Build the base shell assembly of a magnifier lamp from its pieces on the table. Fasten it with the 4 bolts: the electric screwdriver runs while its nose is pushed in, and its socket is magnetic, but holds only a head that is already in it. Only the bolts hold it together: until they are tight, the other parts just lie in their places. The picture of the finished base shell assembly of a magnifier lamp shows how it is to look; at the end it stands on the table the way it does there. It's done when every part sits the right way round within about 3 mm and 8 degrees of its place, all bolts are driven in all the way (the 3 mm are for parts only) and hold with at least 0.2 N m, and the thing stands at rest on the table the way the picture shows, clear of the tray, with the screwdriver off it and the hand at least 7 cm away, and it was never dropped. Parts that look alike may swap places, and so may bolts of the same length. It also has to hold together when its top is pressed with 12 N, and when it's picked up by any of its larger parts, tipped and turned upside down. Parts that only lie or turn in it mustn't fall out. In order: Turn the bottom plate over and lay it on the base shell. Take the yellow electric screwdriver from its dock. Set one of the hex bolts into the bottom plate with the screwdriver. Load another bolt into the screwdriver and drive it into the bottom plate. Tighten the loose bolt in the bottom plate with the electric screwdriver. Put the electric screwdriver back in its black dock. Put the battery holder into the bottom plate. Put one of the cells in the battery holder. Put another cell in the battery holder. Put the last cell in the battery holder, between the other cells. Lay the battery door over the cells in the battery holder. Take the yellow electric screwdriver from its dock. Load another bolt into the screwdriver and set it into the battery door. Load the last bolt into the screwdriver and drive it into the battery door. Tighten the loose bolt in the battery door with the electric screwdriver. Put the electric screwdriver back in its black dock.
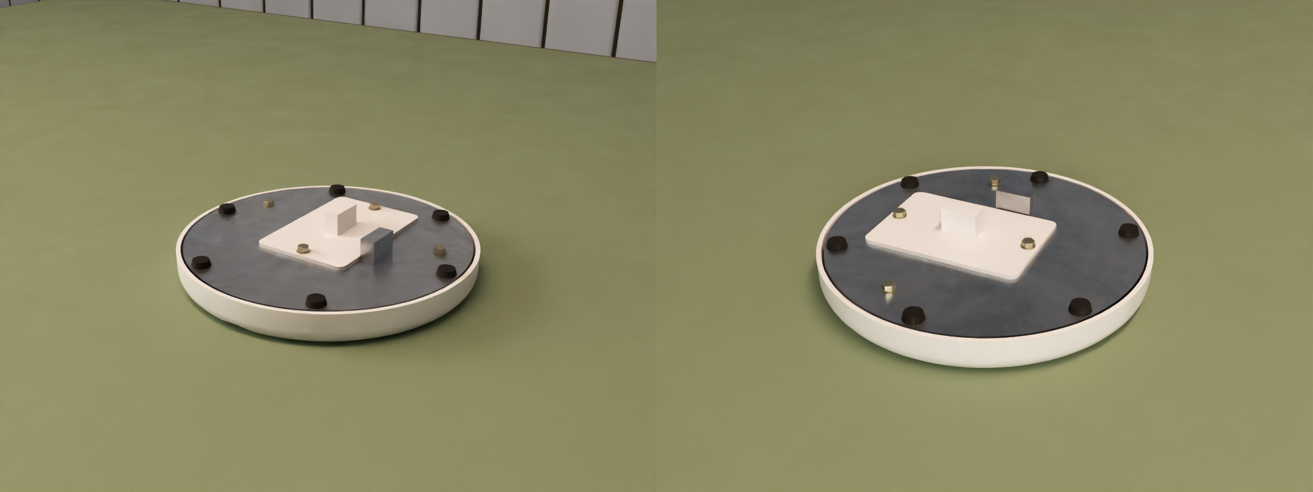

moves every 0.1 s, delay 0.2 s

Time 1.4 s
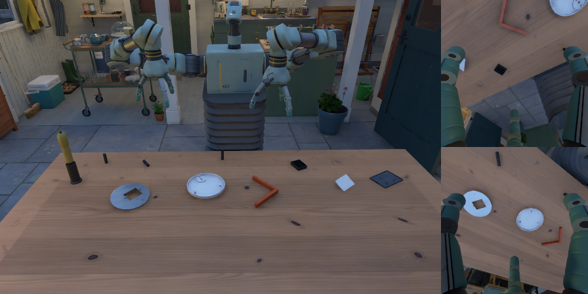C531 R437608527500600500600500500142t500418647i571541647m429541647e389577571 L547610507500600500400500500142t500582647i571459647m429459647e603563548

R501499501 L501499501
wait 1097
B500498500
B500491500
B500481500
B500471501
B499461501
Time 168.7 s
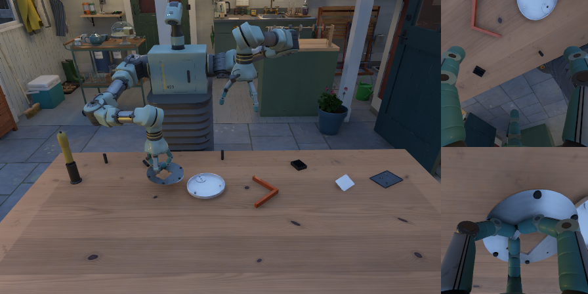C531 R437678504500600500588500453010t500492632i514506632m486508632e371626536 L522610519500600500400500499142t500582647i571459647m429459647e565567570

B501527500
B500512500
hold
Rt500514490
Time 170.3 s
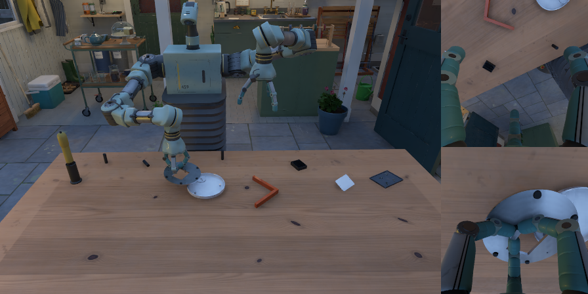C531 R451678503500600500588500452010t500492632i514506632m486508632e388626536 L536610519500600500400500499142t500582647i571459647m429459647e583567570

Rt500513491i477487477m522486478
R500497501499498499500t500512492i479488479m520487480
R502496500500496499500t500511493i480489480m519488481
R506496498500491499500t500510493i480490481m518489482
R510496496500486499500t500510494i481490482m518489483
R515496494500480499500i481491483m518490484
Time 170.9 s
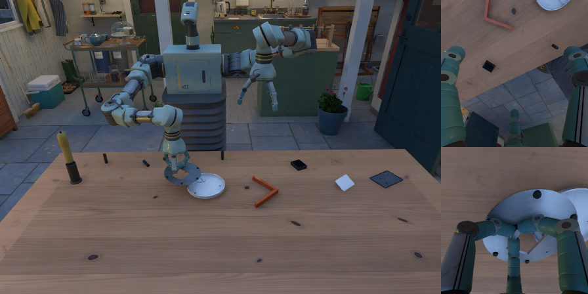C531 R451678503500600500589500455010t500492632i514506632m485507632e388626536 L536610519500600500400500499142t500582647i571459647m429459647e583567570

R518496492500475499500t500509494i482491483m517490484
R521495491500471498500
R523495491500469498500m517491485
R523494491499469498500i482491484
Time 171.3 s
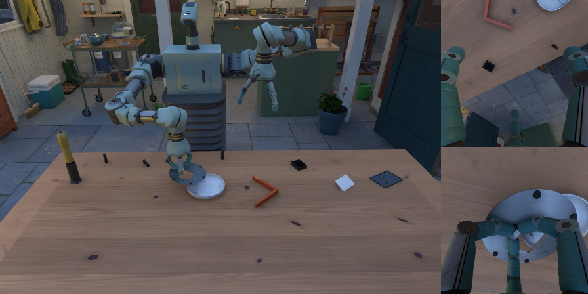C531 R457677501501600501597499476010t500492633i514506632m485507632e393624534 L536610519500600500400500499142t500582647i571459647m429459647e583567570

R522495492499469498500
R521497492499471498500
R520500492500472498500
R519506492500477498500
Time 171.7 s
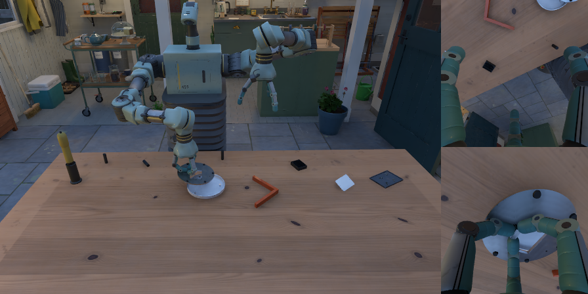C531 R465677498502600501599498512010t500492633i514506632m485507632e401620532 L536610519500600500400500499142t500582647i571459647m429459647e583567570

R518511492500481498500
R515515494500488498500
R511517497500493499500
R507515499
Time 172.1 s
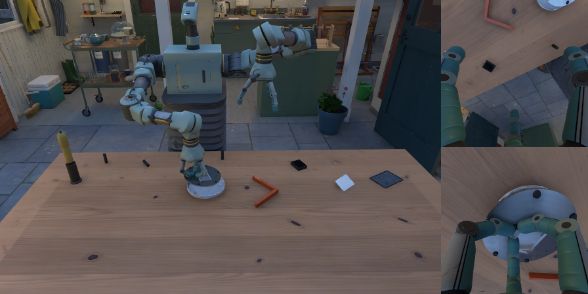C531 R471680495503600502592497538010t500492633i514505632m485506632e409619532 L536610519500600500400500499142t500582647i571459647m429459647e583567570

R504512500
hold
R500501500
Rm517492485
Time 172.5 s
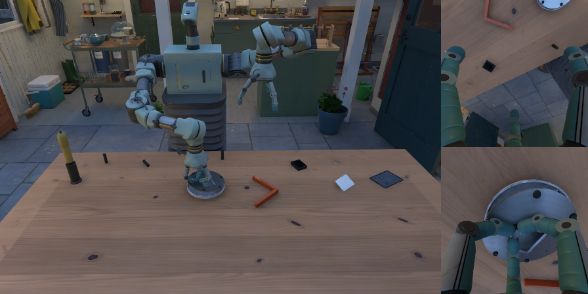C531 R474686494503600502591497542010t500492633i514505632m485506632e414622532 L536610519500600500400500499142t500582647i571459647m429459647e583567570

hold
hold
Ri482492484
hold
hold
hold
hold
hold
hold
hold
hold
hold
hold
hold
Rm517493486
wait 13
Rm518493486
hold
hold
hold
hold
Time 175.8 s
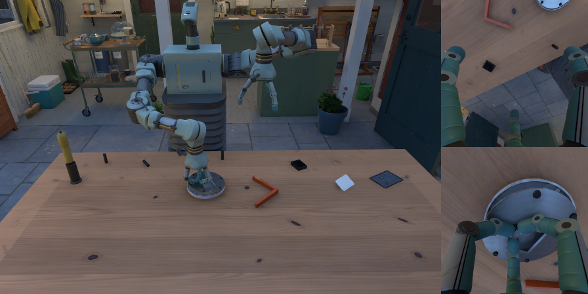C531 R474687493503600502591497542010t500492633i514506632m485507632e414623533 L536610519500600500400500499142t500582647i571459647m429459647e583567570

hold
hold
hold
hold
hold
hold
Rm518494486
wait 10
R498498502501500498500t501509493
R496500503501500496500
R495503503
R496505503500500496500
R498504502
R500501503500500498500
